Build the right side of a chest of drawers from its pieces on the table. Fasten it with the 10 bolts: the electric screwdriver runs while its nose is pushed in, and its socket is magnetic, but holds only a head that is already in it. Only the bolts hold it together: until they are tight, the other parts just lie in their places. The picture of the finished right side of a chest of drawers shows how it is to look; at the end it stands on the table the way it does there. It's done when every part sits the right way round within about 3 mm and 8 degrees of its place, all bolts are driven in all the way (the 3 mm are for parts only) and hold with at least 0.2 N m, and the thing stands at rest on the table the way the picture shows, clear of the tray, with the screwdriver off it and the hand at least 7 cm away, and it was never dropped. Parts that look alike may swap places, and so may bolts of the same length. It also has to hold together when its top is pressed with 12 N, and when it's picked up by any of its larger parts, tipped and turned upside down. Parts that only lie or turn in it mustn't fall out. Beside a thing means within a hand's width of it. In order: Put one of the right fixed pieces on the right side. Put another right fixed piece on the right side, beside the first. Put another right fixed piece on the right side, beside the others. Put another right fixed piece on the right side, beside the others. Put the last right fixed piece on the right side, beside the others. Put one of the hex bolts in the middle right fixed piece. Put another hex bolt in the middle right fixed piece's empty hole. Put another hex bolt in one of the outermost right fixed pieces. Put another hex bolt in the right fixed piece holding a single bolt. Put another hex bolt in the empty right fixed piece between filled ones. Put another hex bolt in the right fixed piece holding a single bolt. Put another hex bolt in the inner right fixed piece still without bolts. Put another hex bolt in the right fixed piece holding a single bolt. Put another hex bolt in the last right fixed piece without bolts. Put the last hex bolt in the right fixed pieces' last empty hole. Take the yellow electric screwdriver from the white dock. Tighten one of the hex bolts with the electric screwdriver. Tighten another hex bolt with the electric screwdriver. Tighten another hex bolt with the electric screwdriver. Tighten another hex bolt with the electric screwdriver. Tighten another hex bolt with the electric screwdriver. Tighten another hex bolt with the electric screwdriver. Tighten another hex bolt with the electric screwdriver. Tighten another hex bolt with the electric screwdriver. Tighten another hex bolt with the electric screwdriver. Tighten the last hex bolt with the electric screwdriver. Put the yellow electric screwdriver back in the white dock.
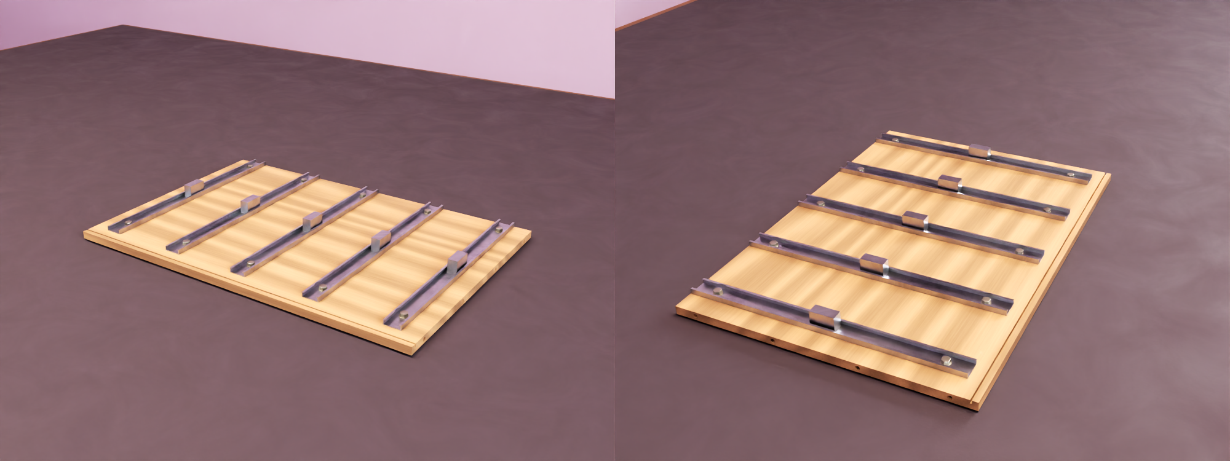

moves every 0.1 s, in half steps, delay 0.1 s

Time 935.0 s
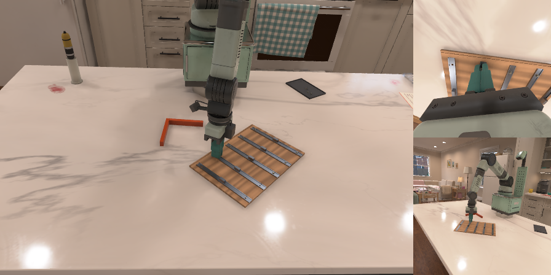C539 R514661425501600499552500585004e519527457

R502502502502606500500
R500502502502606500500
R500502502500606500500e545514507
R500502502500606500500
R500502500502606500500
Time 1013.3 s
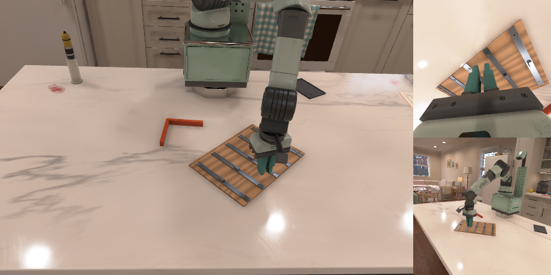C539 R547653404503600508406506467012e553545462

R520486553515432485500
R520490551514432482500
R522494552512432480500
R522496550511432478500
R524496552511432476500
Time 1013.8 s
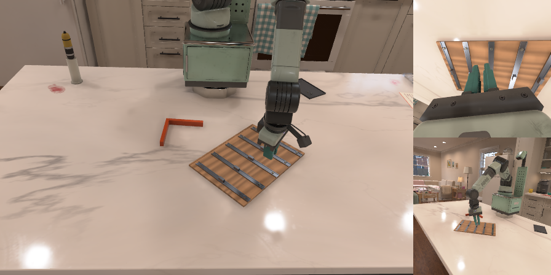C539 R553650418508597524446525419012e548537463

R524496552509432475500
R524498552508434473500
R522498550508436471500
R524496552506434469500
R528496551505434466500
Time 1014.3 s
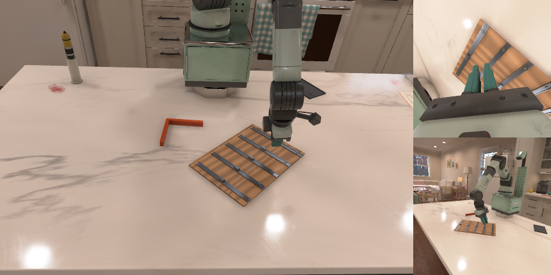C539 R559649432513592538511537408012e544533462

R530496551505436466500
R535498550503438464500
R537500550504438462500
R535500548502440462500
R534498552500440461500
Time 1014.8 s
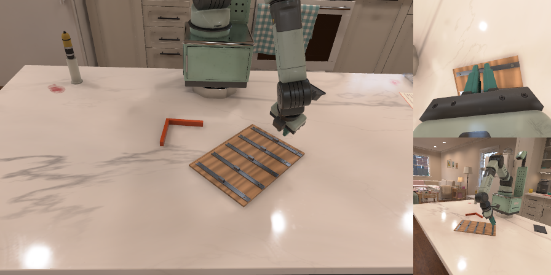C539 R568649446516586549571524434012e539532460

R534496554500440459500
R533498556499442457500
R535502558499444457500
R537500559497442454500
R535498558497444454500
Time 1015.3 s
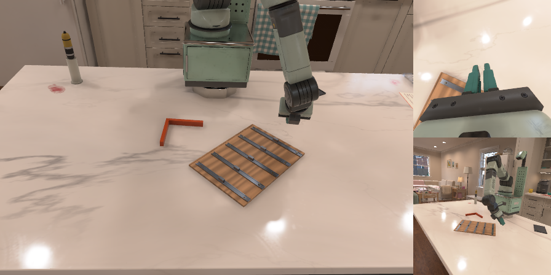C539 R577648459519580557597493478012e536533458

R535500558495446454500
R537502559495446454500
R535500558496446452500
R535500560494446452500
R532500562492448451500
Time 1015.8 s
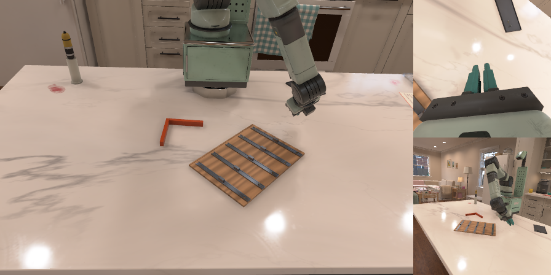C539 R588649477521574564579448533012e533537456

R532502562492450449500
R533502560492450449500
R531502559490450451500
R530502563490450449500
R530502563491450447500
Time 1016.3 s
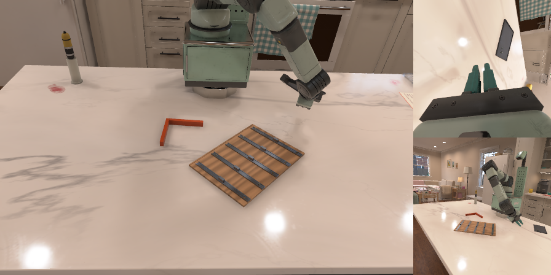C539 R597649493523569568524428565012e531545453

R530500561489452447500
R530500561488452449500
R530504563488452449500
R529508567486452448500
R527508565486454448500
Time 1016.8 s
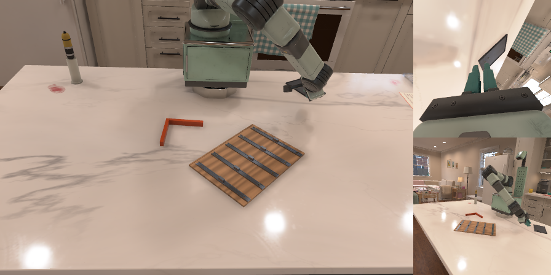C539 R605650511523566572457441568012e533555451

R524508562486454448500
R524512564486454448500
R522514562486456448500
R518514551487462454500
R512512539489468463500
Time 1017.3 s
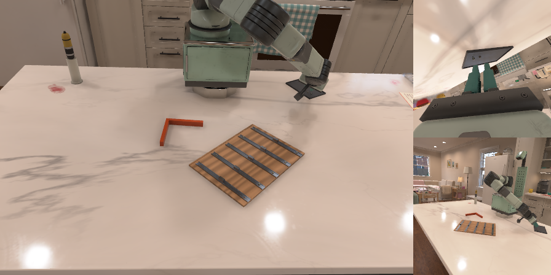C539 R612653528524564573412482545012e540566452

R508510528491478474500
R507506516495488485500
R503502507499494494500
R500500502500498498500
hold
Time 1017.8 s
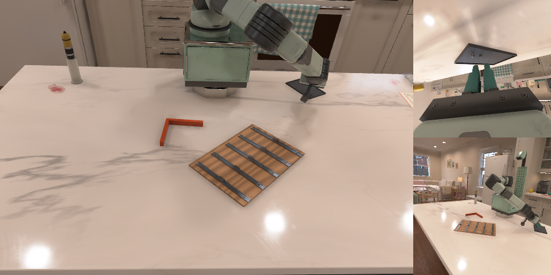C539 R614655533524564573405500531012e543571454

hold
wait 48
R500502502
R502506502500502500500
R499512504
R499516506500504500500
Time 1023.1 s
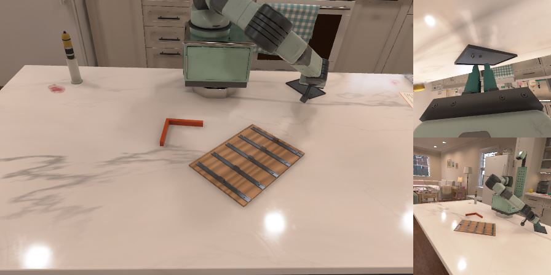C539 R614656533525564573405500532012e543571454

R499516506
R499514504500502500500
R500512500
R502508500
hold
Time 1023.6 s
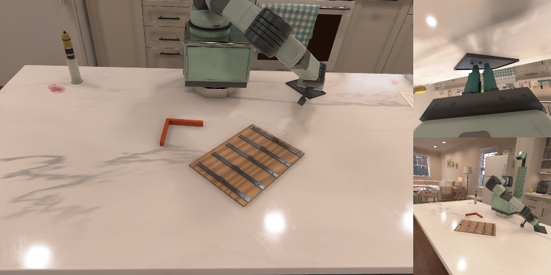C539 R614659534526564572406500534012e544574454

hold
R500500500500502500495
hold
hold
hold
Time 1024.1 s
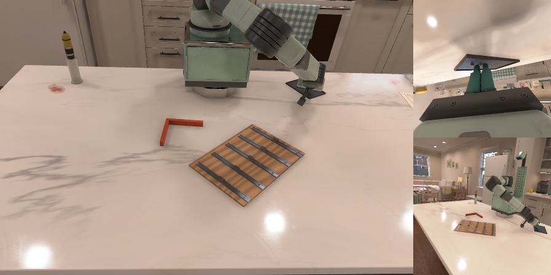C539 R614660534527564572406500535006e544574454

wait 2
R500500502
R501500504
R501500504
R502500502
R502500502
R502500502
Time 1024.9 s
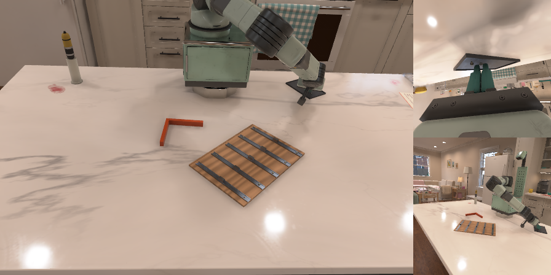C539 R614660535527564572406500535007e545574454

R502500502500500500506
hold
hold
hold
hold
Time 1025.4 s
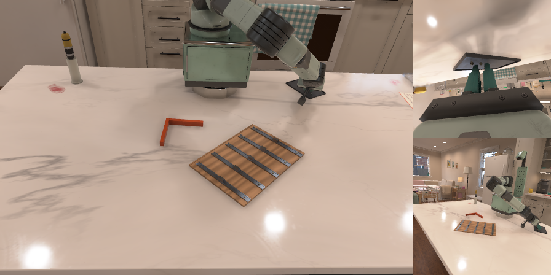C539 R614660536527564572406500535013e545574455

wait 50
R500502500
hold
R500502500
R500502500
hold
hold
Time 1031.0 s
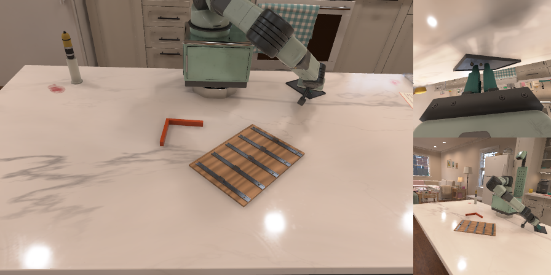C539 R614660536527564572406500535013e545575455

hold
hold
hold
R500500500500500500495
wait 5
R500500500500500500496
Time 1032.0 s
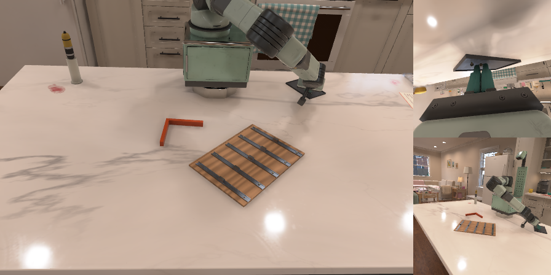C539 R614660536527564572406500535007e545575455

hold
hold
R500500500500500500514
R500500500500500500506
hold
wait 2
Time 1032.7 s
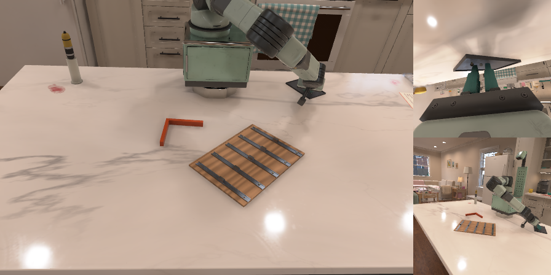C539 R614660536527564572406500535015e545575455

R500500500500500500496
hold
hold
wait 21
Re491510496
Re481526494
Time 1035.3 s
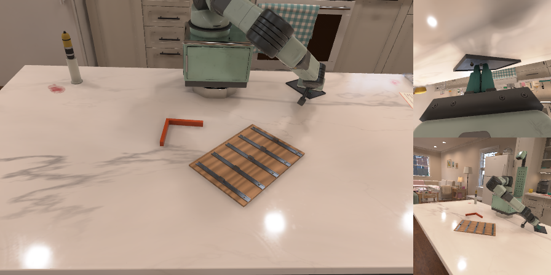C539 R614660536527564572406500535007e545575455

Re475538493
Re473542494
Re470548496
Re468552497
R500498500498500500500e476540499
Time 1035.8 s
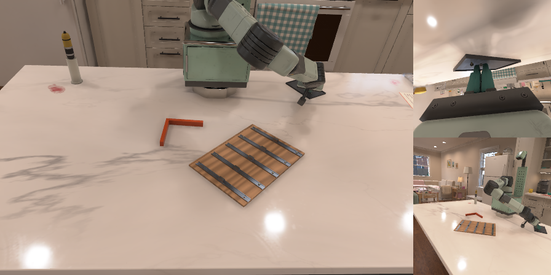C539 R614660536527564572406500535007e539584453

R500496500494498499500
R497492505487496495500
R492492511475492491500
R487494514466486489500e564392515
R484496519458482487500e584376536
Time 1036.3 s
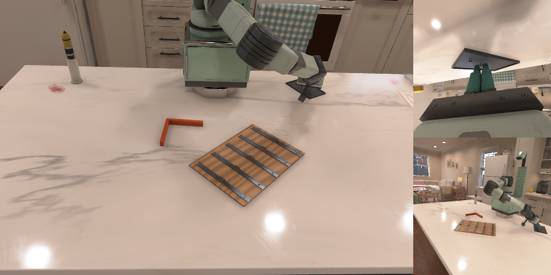C539 R614659537527570566405507531007e541580453

R481498525455480489500
R475500530449476489500
R472502535441470490500
R472504535437468491500
R472506537436466493500
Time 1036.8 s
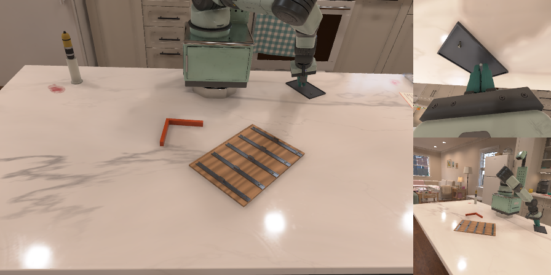C539 R607659544524591534403525502007e563555467

R470506535437466497500
R467504532440466504500
R471506531443468507500
R479512522454476507500
R486512518466482505500e536514585
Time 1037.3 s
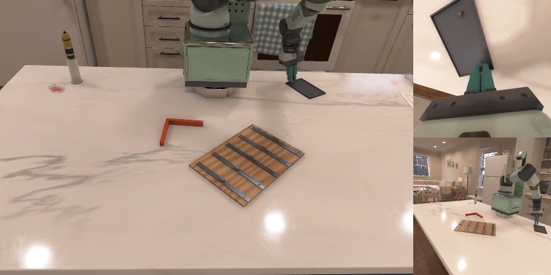C539 R600660553521597487410514460007e587549500

R494512509478488506500
R499510504489494504500
R500506502493498503500
R498504502
R498504502500500500506
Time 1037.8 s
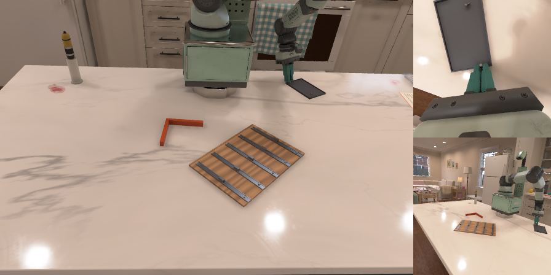C539 R598663556519594471414502449007e593551514

hold
hold
hold
hold
hold
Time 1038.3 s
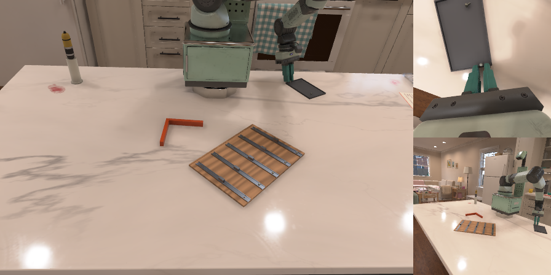C539 R598663556520594471414502449013e593551515

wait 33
R500504500502498502500
R500502498504494503500
R500500498507488506500
R501498496509482506500
R501498496511480508500
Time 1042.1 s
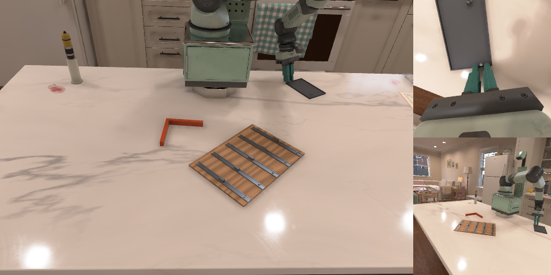C539 R598663556519595474417501445013e593550513

R501498494512476511500
R503496495512474511500
R503496496512474511500
R503496496510472512500
R503496496510472512500
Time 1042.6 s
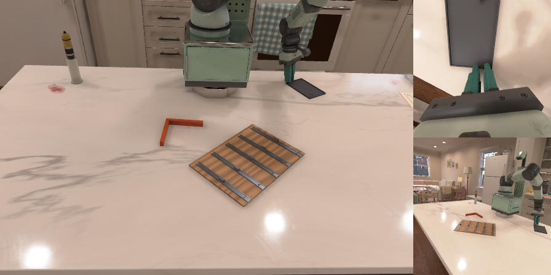C539 R598662555514598488431501428013e589546504

R504498499510474512500
R503498496509476514500
R503498496507478514500
R502498498506480511500
R502498500505482507500
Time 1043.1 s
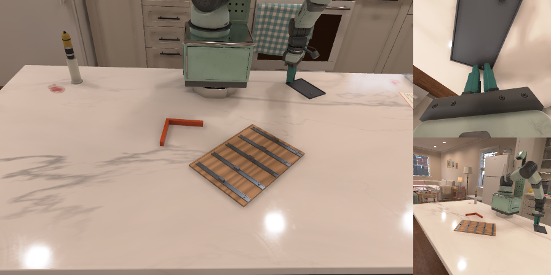C539 R599661554504600498450500413013e586543500

R502498498503490505500
R500500500
hold
hold
hold
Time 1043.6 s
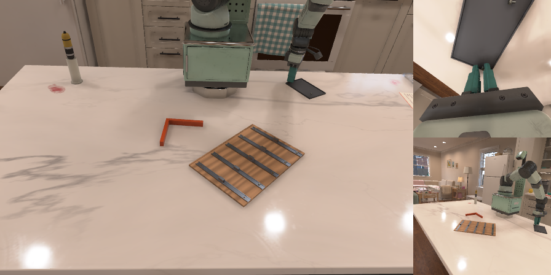C539 R599661554500600501457501410013e585543499

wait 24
R500500498
R499500496
hold
hold
hold
hold
hold
hold
hold
hold
R500500500500500500487
hold
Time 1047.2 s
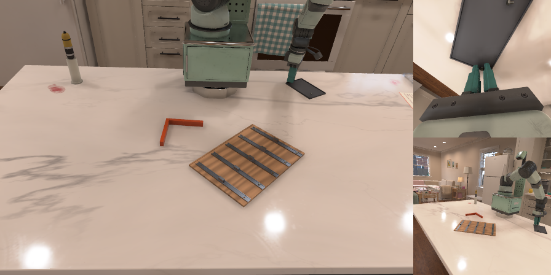C539 R599661553500600501457501410013e585543498

hold
hold
hold
hold
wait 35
R500494498
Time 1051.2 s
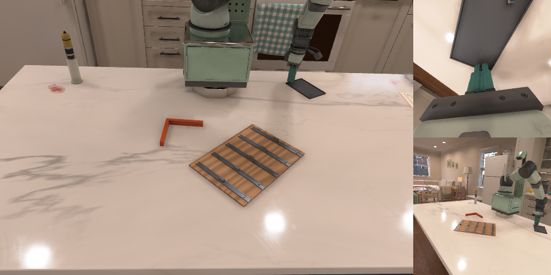C539 R599661553500600501457501410004e585543498

R501488494
R504482482500504500500
R508478469500508500500
R511474445500514500500e468476459
R512472421500520500500
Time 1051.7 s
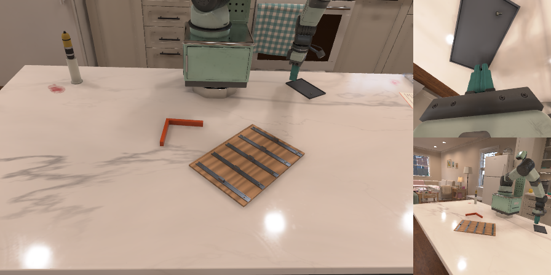C539 R600657548500600501454501411004e582540496

R513476407500522500500
R514482401498524502500
R510486392498524502500e443486441
R500490394500522500500
R492490392500520500500
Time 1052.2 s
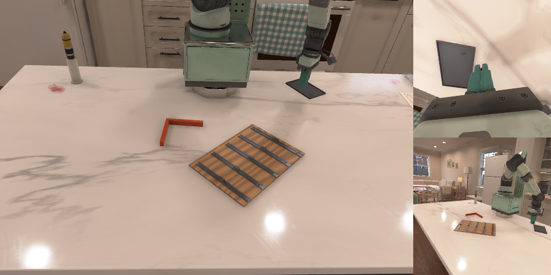C539 R603651522500600500436500423004e569533480

R488488391500520500500
R482492398500520500500
R480496398498518500500
R477498395498518500500e435500458
R470498396500516500500
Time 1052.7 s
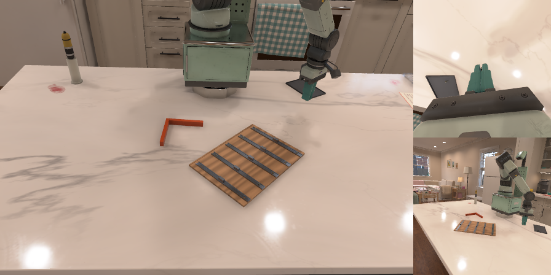C539 R598649493500600500423500436004e552530468

R464498399500516500500
R460496406500514500500
R455498411500514500500
R448500416500514500500
R440498414498512500500
